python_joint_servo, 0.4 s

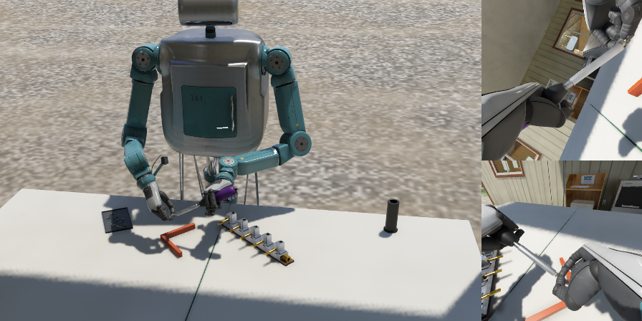R joints 12 13 -21 98 36 -62 32, 441 -63 849, -19 61 -77, 98 6 -19, 0, tips 18 41 106, 19 54 107, 7 45 62. L joints 14 18 -54 98 -62 -53 62, 493 90 889, 71 22 -67, -70 32 -64, 0, tips 36 -63 103, 20 -36 69, 6 -37 67. Torso joints 379. Base. Camera 2022 437 1841, -89 -15 -43, -16 99 -2
right.servo_j([0.212, 0.235, -0.370, 1.708, 0.634, -1.079, 0.566])
right.gripper.move(0.000)
right.move_thumb(0.018, 0.041, 0.106)
right.move_index(0.019, 0.054, 0.107)
right.move_middle(0.007, 0.045, 0.062)
left.servo_j([0.238, 0.316, -0.944, 1.714, -1.083, -0.928, 1.083])
left.gripper.move(0.000)
left.move_thumb(0.036, -0.063, 0.103)
left.move_index(0.020, -0.036, 0.069)
left.move_middle(0.006, -0.037, 0.067)
torso.move(0.379)
base.move(0.000, 0.000, 0.000)

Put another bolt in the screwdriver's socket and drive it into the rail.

right.servo_j([0.221, 0.216, -0.382, 1.718, 0.609, -1.095, 0.589])
right.move_thumb(0.020, 0.056, 0.096)
right.move_index(0.022, 0.040, 0.098)
left.servo_j([0.238, 0.316, -0.943, 1.719, -1.075, -0.930, 1.076])
left.move_thumb(0.034, -0.066, 0.102)
left.move_index(0.021, -0.044, 0.057)
left.move_middle(0.006, -0.047, 0.058)
